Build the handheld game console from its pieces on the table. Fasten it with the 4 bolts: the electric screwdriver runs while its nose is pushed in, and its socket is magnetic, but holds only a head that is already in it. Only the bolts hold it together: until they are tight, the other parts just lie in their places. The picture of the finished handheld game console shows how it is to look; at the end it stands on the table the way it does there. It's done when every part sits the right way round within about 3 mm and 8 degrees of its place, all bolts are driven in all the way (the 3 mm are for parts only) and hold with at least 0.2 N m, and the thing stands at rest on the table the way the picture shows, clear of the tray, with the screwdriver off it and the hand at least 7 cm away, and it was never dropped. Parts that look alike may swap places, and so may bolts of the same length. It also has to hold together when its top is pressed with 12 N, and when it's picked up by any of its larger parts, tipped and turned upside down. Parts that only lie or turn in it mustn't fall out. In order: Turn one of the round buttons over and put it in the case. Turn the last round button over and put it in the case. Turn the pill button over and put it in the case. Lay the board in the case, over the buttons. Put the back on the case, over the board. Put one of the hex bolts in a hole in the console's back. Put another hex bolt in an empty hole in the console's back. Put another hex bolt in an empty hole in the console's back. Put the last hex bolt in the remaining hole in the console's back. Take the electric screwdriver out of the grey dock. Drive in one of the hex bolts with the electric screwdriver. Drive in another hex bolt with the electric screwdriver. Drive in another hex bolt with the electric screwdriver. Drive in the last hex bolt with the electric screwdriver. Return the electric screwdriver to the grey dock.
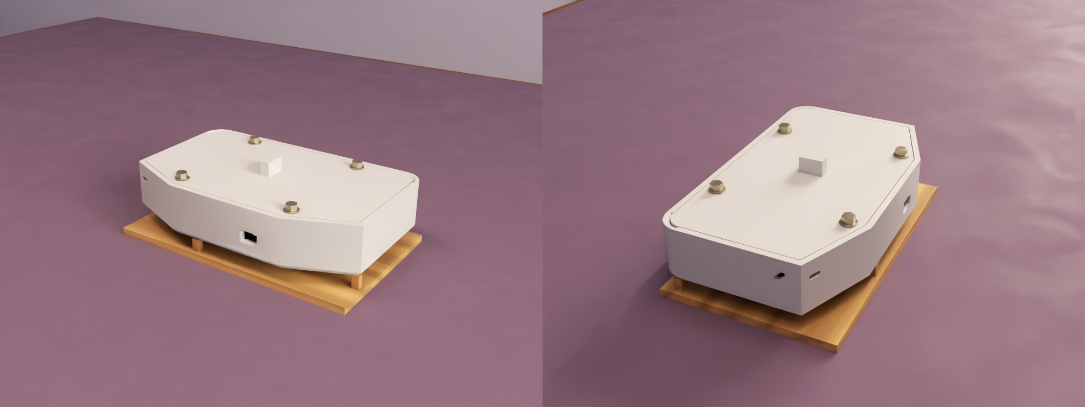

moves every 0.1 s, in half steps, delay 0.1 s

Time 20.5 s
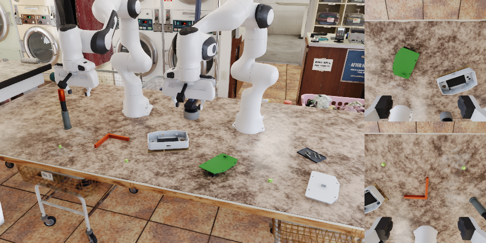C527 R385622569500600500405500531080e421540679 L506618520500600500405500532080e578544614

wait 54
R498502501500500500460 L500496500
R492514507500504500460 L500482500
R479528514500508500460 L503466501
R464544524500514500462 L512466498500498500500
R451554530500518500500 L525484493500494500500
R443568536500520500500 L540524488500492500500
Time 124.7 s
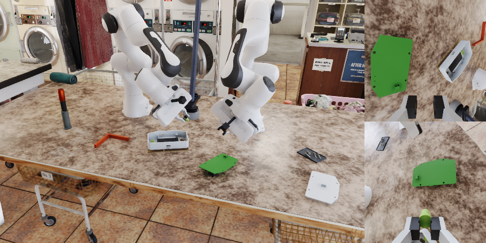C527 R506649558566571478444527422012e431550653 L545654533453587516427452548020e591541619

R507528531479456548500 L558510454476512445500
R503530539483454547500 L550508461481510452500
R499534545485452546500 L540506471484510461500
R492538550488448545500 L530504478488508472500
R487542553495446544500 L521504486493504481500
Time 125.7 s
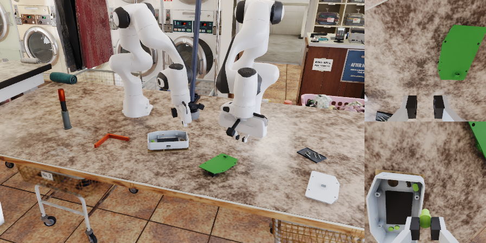C527 R503668581510599495526493404012e441549658 L560656522500600500422500562020e590541617

R494552525505480513500
R499554515503490508500
R503552508
R501544502
R498532501
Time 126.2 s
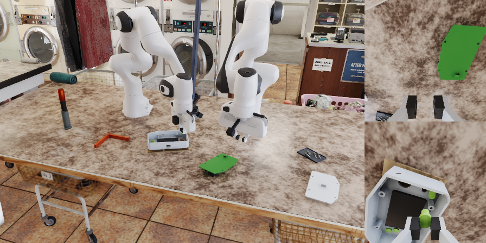C527 R502683588498600500543501410012e445554651 L560656522500600500422500562020e590541617

R498516501
R498506501
hold
hold
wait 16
R500508500
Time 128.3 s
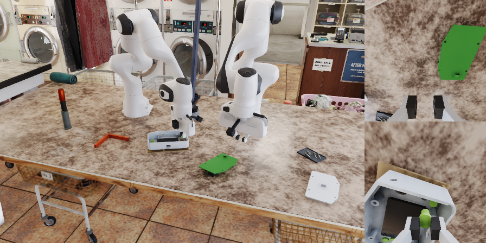C527 R501686588499600500543500410012e446555650 L560656522500600500422500562020e590541617

R498518501501500497500
R497524503
R497524503
R501522502
R501520502
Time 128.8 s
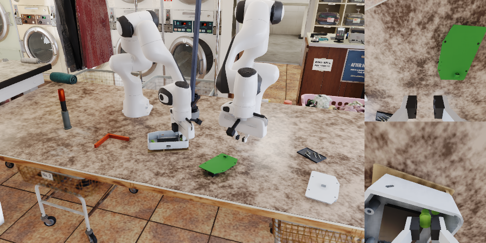C527 R501692588500600500543500410012e446558647 L560656522500600500422500562020e590541617

R501518502
R502516499
R501514497
R500510500
R500506500
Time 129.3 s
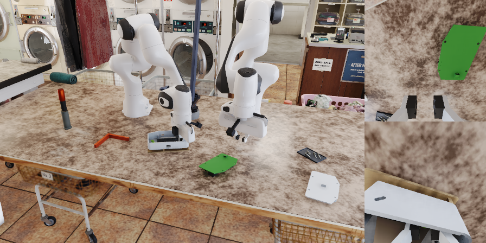C527 R501696588500600500543500410012e448560644 L560656522500600500422500562020e590541617

R500506500
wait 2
R500502500
R499502498
hold
R499502498
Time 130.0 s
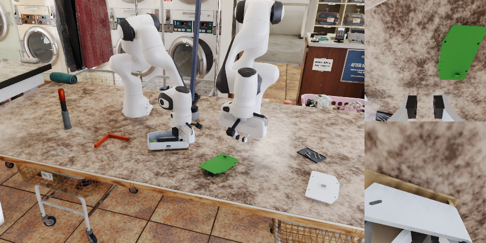C527 R501697588500600500543500410012e448561644 L560656522500600500422500562020e590541617

hold
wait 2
R500500500
R500502500
hold
hold
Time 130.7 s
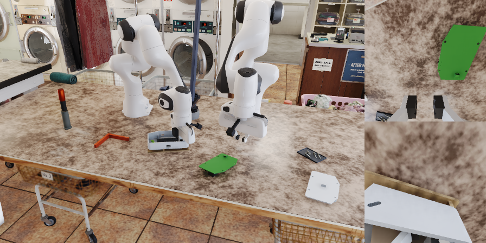C527 R501697588500600500543500410012e448561643 L560656522500600500422500562020e590541617

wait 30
R500500500500500500515
R500500500500500500504
hold
R500500500500500500493
hold
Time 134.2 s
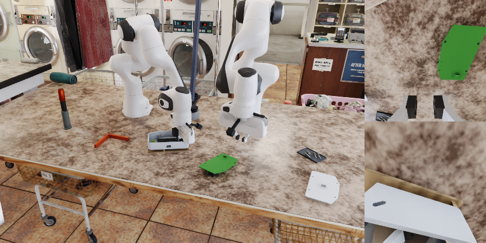C527 R501697588500600500543500410027e448561643 L560656522500600500422500562020e590541617

hold
R500500500
R500496500
R500490500
R500484500
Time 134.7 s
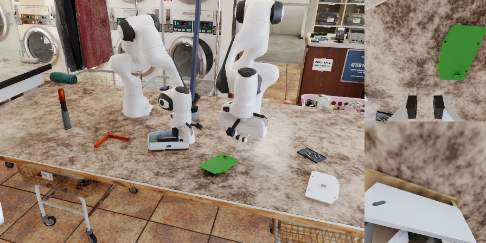C527 R501697588500600500543500410019e448561644 L560656522500600500422500562020e590541617

R499482503500500500503
R501474502
R503466501
R500454500500500500495
R493442498
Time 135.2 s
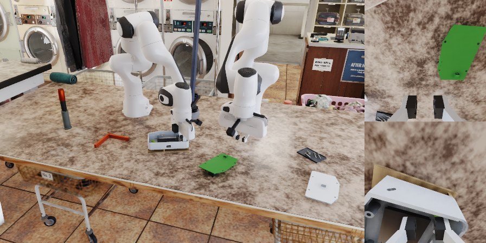C527 R501690588500600500543500410022e445556649 L560656522500600500422500562020e590541617

R477446489
R460462483
R453478481
R464486483
R481494490
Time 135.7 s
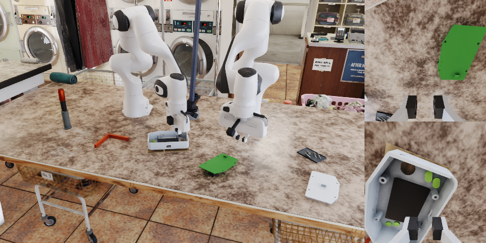C527 R493679585500600500543500410017e440551654 L560656522500600500422500562020e590541617

R492498496
hold
hold
hold
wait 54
R497498499500502500500 L501500502500502500510
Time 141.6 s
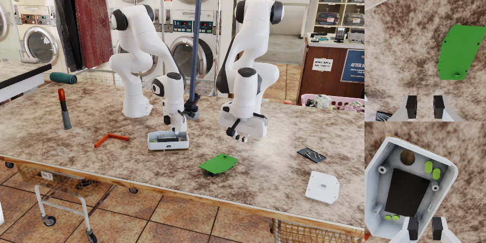C527 R492679584500600500543500410017e440551654 L560656522500600500422500562020e590541617

R486490497500504500500 L498502507499512498500
R467484491500508500500 L497504514497524499500
R441480485500512500500 L491508522498536501500
R421480482500516500500 L489510529498546501500
R405478477500520500500 L487512534496556501500
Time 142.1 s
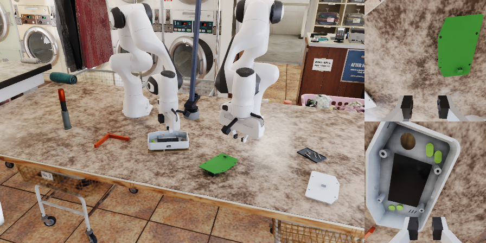C527 R483675582500600500536500407017e438549657 L559657525500600499436501577030e590541619

R395476474500524500500 L484514540496560501500
R392476471500524500500 L486512543496562499500
R394476472500524500500 L486508543496564499500
R395478474501524502500 L486510543496564499500
R395478474501524502500 L484512544495564498500
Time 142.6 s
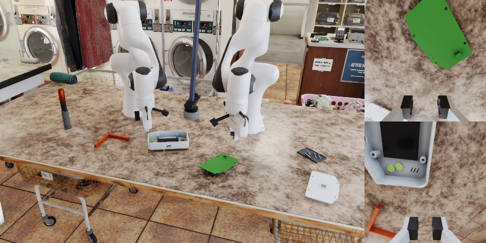C527 R455669575500600500515500401017e431545663 L555660536498600495489505599030e591539625

R395482474500522500500 L487512545495564498500
R395484474500522500500 L486510543495562498500
R394480477500524500500 L485510541495562498500
R396476478500524500500 L486514539495560498500
R394478478501524502500 L493526539495552498500
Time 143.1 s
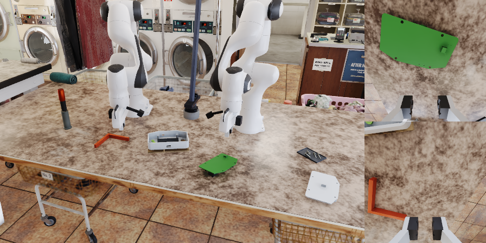C527 R427664568500600500494500400017e425545664 L551663548497600491547509588030e593538631

R394482478501524502500 L499538539497538497500
R396480478500524500500 L503548533499522498500
R403476478500522500500 L505550526500510500500
R416478479500518500500 L507544519
R433482484499516503500 L506530511
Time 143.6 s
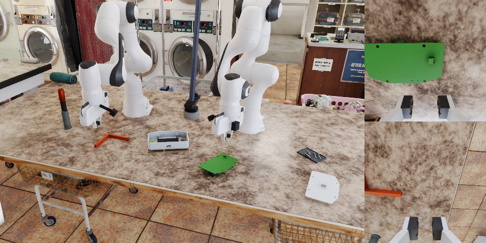C527 R398657562501600501472501404017e418546662 L552675556496599490568510572030e590539626

R452488490499512503500 L504514505
R470494494500506500500
R488498496500502500500
hold
R500500500
